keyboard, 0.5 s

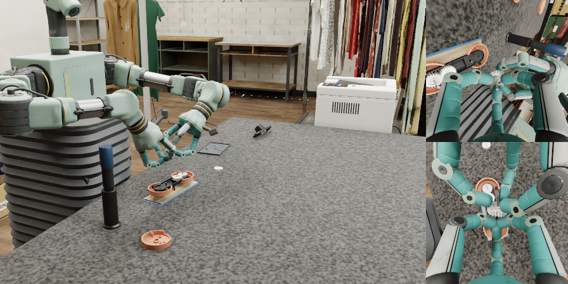R -149 435 1215, 40 82 41, 34 29 -90, 0, tips 0 -9 132, 7 4 133, -6 3 132. L -129 411 1233, -58 64 -50, 7 -58 -81, 15, tips 0 16 133, 13 -8 132, -14 -8 133. Base. Camera 555, 0 30 96, 100 0 0

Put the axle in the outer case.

L> a3 f4 s3
